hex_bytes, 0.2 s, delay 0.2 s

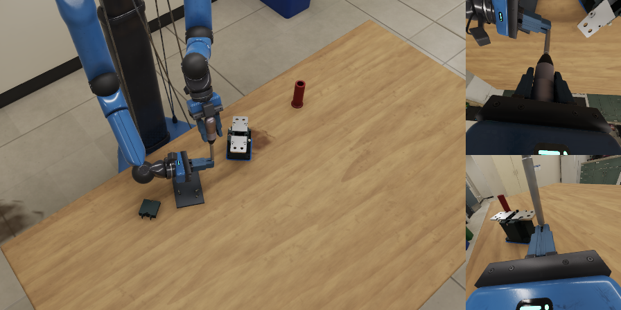R -85 1265 875, 96 12 25, 25 0 -97, 3. L -72 1104 870, 19 89 -42, 91 0 41, 39. Base. Camera 1359, -1 81 58, 100 1 0

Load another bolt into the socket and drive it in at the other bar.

800800800800800800FFF8047FD7FA800800800FD6800800800
